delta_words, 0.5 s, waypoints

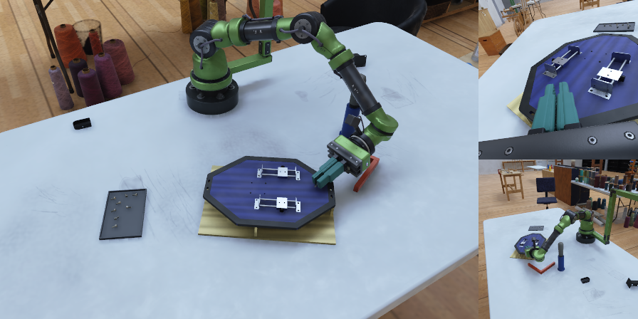R 184 696 675, -77 27 -58, -60 1 80, 6. Camera 768, -1 68 73, 100 1 0

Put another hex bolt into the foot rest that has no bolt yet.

R left 68 up 12 near 25 tipaway 15 cw 16 tipright 27 close 6
